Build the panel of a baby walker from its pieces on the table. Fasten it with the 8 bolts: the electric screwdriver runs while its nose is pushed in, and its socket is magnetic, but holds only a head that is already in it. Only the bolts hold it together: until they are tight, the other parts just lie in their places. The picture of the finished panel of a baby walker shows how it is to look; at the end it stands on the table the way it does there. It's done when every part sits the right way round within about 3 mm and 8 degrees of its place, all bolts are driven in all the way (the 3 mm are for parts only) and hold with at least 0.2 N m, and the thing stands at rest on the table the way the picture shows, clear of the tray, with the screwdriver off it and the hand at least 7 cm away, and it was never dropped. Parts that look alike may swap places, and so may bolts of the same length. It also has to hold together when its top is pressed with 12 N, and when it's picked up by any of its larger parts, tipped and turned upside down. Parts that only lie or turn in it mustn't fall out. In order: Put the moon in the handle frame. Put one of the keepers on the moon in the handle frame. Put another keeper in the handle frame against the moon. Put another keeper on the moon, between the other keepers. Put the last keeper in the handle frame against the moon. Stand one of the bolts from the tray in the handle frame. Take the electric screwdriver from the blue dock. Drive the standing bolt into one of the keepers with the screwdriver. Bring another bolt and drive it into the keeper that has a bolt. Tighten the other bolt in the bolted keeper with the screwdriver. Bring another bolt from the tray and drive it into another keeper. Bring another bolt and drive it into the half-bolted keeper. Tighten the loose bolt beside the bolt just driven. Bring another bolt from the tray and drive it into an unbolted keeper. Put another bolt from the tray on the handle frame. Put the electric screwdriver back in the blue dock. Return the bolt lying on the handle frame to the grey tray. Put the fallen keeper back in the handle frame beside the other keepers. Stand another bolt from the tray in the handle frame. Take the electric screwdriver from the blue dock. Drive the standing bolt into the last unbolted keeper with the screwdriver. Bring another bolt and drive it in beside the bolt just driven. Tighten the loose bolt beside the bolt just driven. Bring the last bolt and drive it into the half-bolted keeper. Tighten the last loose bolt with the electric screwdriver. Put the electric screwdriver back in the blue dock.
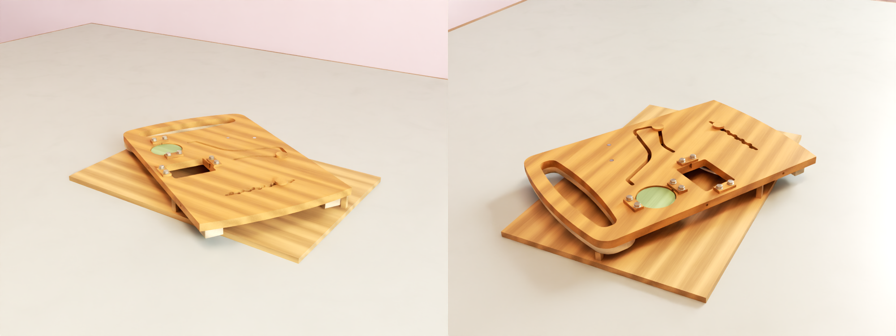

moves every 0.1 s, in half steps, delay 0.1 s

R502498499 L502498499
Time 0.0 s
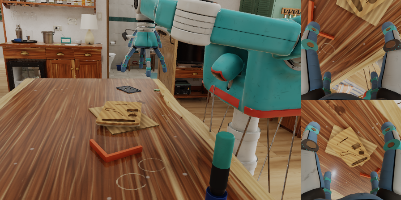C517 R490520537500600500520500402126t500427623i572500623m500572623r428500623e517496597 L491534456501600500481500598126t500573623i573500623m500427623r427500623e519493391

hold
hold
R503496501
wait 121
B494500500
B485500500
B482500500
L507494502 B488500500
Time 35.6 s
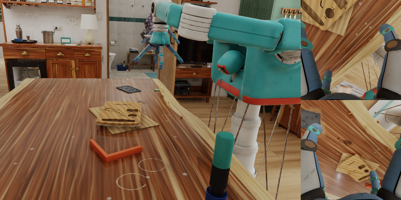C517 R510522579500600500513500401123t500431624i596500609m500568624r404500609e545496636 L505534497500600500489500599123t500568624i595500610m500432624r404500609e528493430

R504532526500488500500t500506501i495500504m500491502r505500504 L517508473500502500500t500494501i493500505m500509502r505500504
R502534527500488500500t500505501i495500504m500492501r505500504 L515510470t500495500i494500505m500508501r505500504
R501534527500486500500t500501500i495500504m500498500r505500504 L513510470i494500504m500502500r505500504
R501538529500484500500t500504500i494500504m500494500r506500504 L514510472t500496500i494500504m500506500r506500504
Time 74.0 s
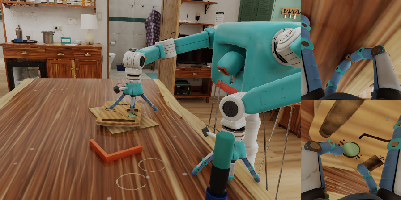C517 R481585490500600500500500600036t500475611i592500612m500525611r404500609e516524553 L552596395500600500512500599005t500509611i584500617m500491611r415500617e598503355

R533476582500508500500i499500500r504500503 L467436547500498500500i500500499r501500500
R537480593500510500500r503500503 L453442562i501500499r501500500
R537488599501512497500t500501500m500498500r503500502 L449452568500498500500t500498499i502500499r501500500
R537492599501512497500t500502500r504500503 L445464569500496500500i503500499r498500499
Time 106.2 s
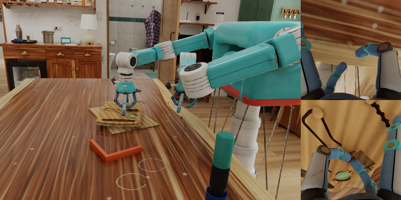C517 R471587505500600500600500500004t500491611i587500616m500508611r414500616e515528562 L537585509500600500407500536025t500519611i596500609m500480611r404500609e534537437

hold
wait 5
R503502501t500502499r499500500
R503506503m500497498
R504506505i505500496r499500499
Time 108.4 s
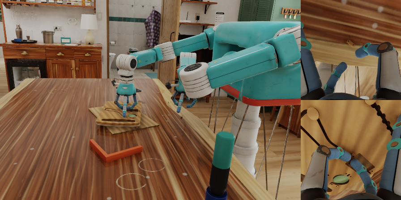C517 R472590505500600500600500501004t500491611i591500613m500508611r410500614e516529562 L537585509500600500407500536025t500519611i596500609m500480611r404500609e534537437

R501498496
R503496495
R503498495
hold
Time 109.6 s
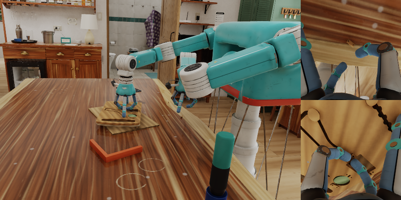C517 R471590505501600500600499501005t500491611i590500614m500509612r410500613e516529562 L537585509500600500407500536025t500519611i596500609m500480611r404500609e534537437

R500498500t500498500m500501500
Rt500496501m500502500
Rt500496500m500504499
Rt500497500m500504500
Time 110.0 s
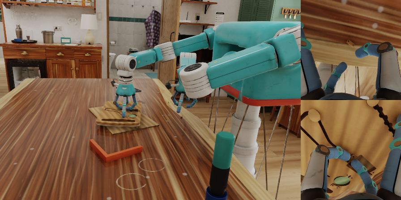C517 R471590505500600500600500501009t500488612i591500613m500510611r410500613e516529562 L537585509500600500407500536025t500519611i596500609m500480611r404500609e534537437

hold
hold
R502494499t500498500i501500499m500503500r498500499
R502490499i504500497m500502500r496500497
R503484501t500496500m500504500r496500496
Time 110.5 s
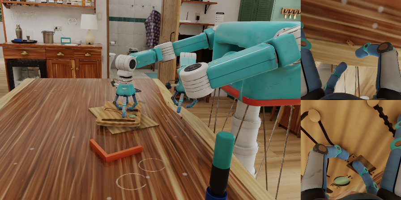C517 R471590505500600500600500501016t500485611i591500613m500515611r408500612e516529562 L537585509500600500407500536025t500519611i596500609m500480611r404500609e534537437

R503480501i504500497
R502478499t500496500m500504500r497500497
R502480499
R503484501r497500497
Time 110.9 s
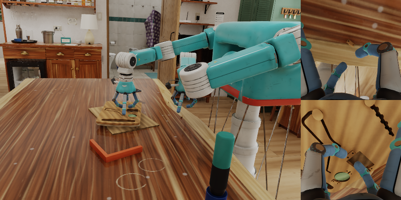C517 R471586505500600500600500501024t500481611i596500609m500518611r408500612e515527563 L537584509500600500407500536025t500519611i596500609m500480611r404500609e534537437

Rr497500497
hold
Rr494500495
hold
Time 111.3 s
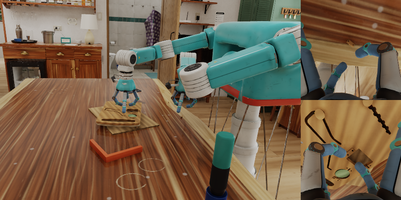C517 R471585505500600500600500501026t500480611i596500609m500520611r408500612e515527563 L537584509500600500407500536025t500519611i596500609m500480611r404500609e534537437

Rr497500497
Rr498500498
hold
Rr498500498
Rr497500497
hold
hold
Rr498500498
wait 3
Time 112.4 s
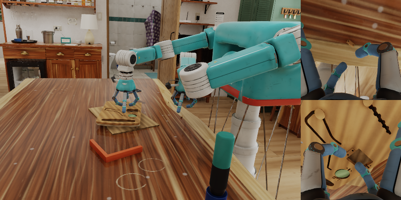C517 R471585505500600500600500501026t500480611i596500609m500520611r406500611e515527563 L537585509500600500407500536025t500519611i596500609m500480611r404500609e534537437

hold
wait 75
L502504499
L503514497500498500500
L504526494500496500500
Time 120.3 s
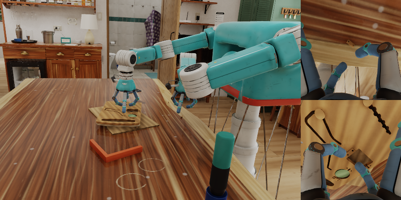C517 R471585505500600500600500501026t500480611i596500609m500520611r406500611e515527563 L537586509500600500407500536025t500519611i596500609m500480611r404500609e534537437

L504534494500494500500
L504530494500494500500
L505524496
L504518499
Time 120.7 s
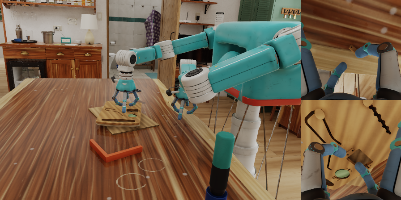C517 R471585505500600500600500501026t500480611i596500609m500520611r406500611e515527563 L538592507501600500405500532025t500519611i596500609m500480611r404500609e536540435

L504516499
L504512499
L503508501
L504502501
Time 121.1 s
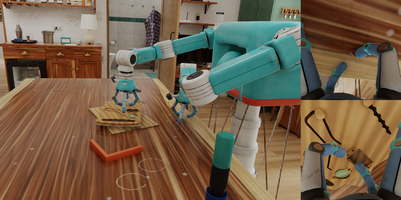C517 R471585505500600500600500501026t500480611i596500609m500520611r406500611e515527563 L538596507501600500405501532025t500519611i596500609m500480611r404500609e536542435

L509498497
L511498496
L511498496
L509498497
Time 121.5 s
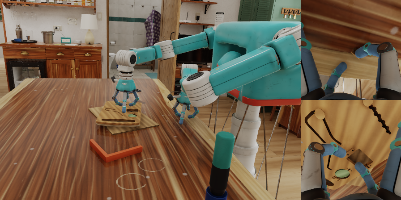C517 R471585505500600500600500501026t500480611i596500609m500520611r406500611e515527563 L540597507500600500405500532025t500519611i596500609m500480611r404500609e537543434

L506496498
L499492503
L491490505
L487490506
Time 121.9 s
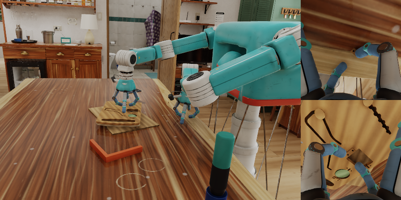C517 R471585505500600500600500501026t500480611i596500609m500520611r406500611e515527563 L540596507501600500405500532025t500519611i596500609m500480611r404500609e537543434

L485492505
L487494504
hold
hold
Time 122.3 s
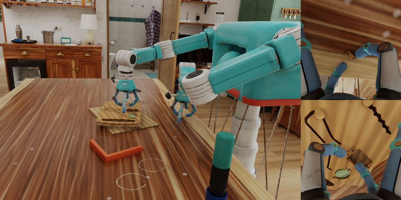C517 R471585505500600500600500501026t500480611i596500609m500520611r406500611e515527563 L537595508501600500405500532025t500519611i596500609m500480611r404500609e536542435

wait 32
L502502499
L502508499500504500500
L503512501
L503510501
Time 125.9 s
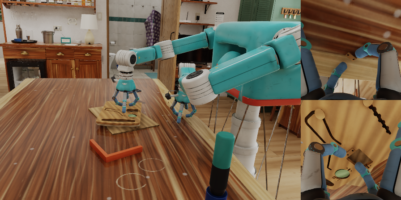C517 R471585505500600500600500501026t500480611i596500609m500520611r406500611e515527563 L537596507501600500406501533025t500519611i596500609m500480611r404500609e536542435

L502506499
L502504499
L502502499
hold
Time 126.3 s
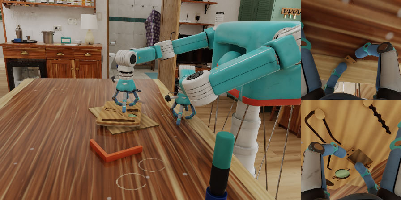C517 R471585505500600500600500501026t500480611i596500609m500520611r406500611e515527563 L537598508500600500406500534025t500519611i596500609m500480611r404500609e537543435

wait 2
Lt500501501
Lm500500501
hold
L502496499
L502492499t500498501m500503501
Lt500495500m500505500
Lm500506500
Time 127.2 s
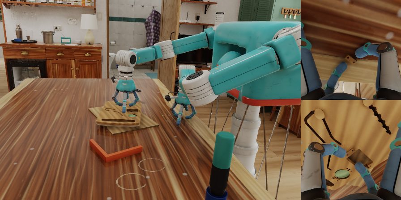C517 R471586505500600500600500501026t500480611i596500609m500520611r406500611e515527563 L537598507501600500406501534024t500519612i596500609m500482612r404500609e537543435

Lt500495500m500506500
Lt500496500m500505500
Lt500496500m500506499
Lt500495500m500506500
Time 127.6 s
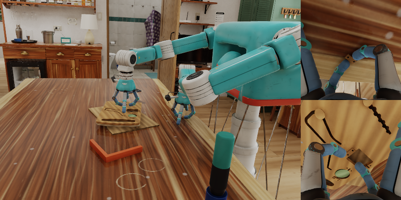C517 R471585505500600500600500501026t500480611i596500609m500520611r406500611e515527563 L537598507501600500406501534011t500513611i596500609m500488612r404500609e537542435

Lt500495500m500505500
Lt500499500m500501500
L502498499t500499498m500504496r501500501
Lt500497497i497500503m500506495r504500504
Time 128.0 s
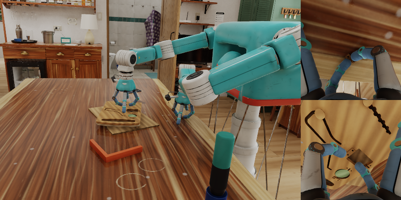C517 R471585505500600500600500501026t500480611i596500609m500520611r406500611e515527563 L537597508501600500406500534005t500510612i596500609m500491612r404500609e537542435

Li494500505r505500504
Li494500505r506500505
Li494500504r505500504
Li495500503r505500504
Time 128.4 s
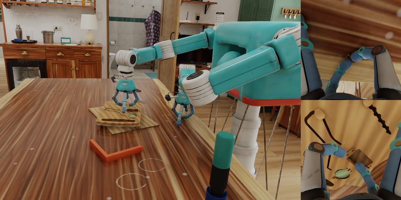C517 R471585505500600500600500501026t500480611i596500609m500520611r406500611e515527563 L537598507501600500406500534004t500510611i590500614m500492611r410500614e537542435

Li495500503
Li494500504
hold
hold
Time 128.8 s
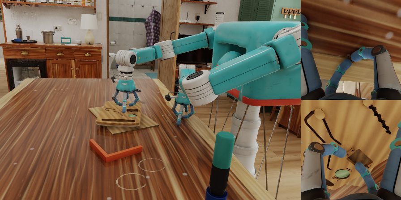C517 R471585505500600500600500501026t500480611i596500609m500520611r406500611e515527563 L537597507501600500406501533004t500510611i588500615m500492611r411500615e537542435

Li494500504
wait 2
R503494503 Lm500505497
R513490515500502500500 Lm500504498r501500501
R529484530 Li495500503
R547478548500504500500 Li496500502
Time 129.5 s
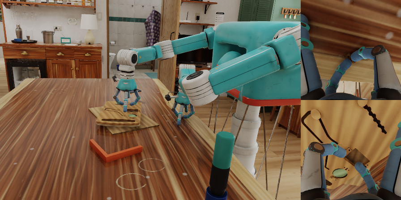C517 R473584507500600501600500500026t500480611i596500609m500520611r406500611e515527565 L537597507501600500406501533004t500510611i587500615m500492611r411500615e537542435

R560476560500506500500 Lr500500499
R566480565500508500500 Lt500498499
R567486568500508500500 Li497500502r499500499
R567492570499508498500 Li498500502m500503498
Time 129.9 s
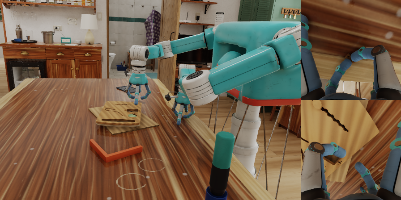C517 R488580522499600500600501495026t500480611i596500609m500520611r406500611e517529589 L537597507501600500406500534004t500510611i587500615m500492611r412500616e537542435

R567496568499508498500 L500496500500502500500
R566498567499508498500 L497478499i498500501
R566498567501508497500 L490458495500506500500r497500498
R567498564502508499500 L466444492500518500500
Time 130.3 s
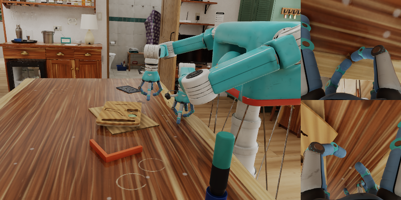C517 R502580538500600500599500489026t500480611i596500609m500520611r406500611e524530607 L536593507501600500407501536004t500510611i585500617m500492611r413500616e535540435

R567500564500508500500 L441438488500532500500
R568506566499508498500 L424444485500542500500i501500500
R566510565499506498500 L417454485500552500500
R559512558500504500500 L415470484500560500500
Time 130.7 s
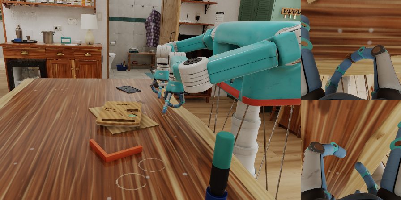C517 R515582550500600500599500484026t500480611i596500609m500520611r406500611e531530618 L523583504501600500419501558004t500510611i586500616m500492611r410500614e532532433

R550514549 L414484482501566502500
R537510536502502499500 L413496480501572502500
R522504522 L414504482500572500500i500500499
R509500510r498500498 L412512483500564500500
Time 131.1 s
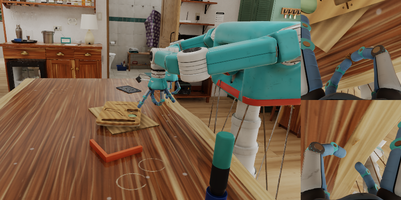C517 R525585560500600500598500482026t500480611i596500609m500520611r406500611e541529629 L503581500501600500457500590004t500510611i586500616m500492611r410500614e529524433

L414518482501554502500t500498498
L424520481501542502500i501500500
L436518483501530502500
Rr498500498 L454514490501520502500
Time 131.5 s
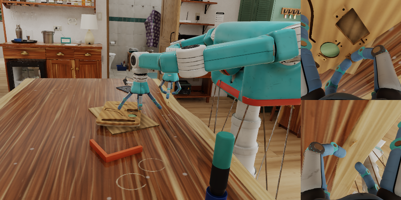C517 R525585560500600501598500482026t500480611i596500609m500520611r407500611e542528630 L485586496501600500492500600004t500510611i587500615m500492611r410500614e529522439

L473508496501512502500
L489502497
Rr498500498
Li501500499
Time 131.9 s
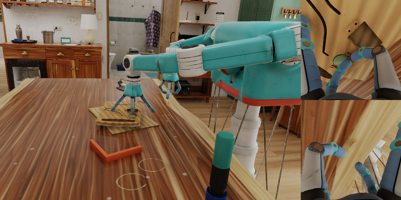C517 R525585560500600501598500482026t500480611i596500609m500520611r408500612e542528630 L480588495500600501500499600004t500510611i587500616m500492611r410500614e530522444

Rr498500498 L503496501
hold
Li499500500
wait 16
L502500499t500498499i501500500
L503506497500498500500r499500499
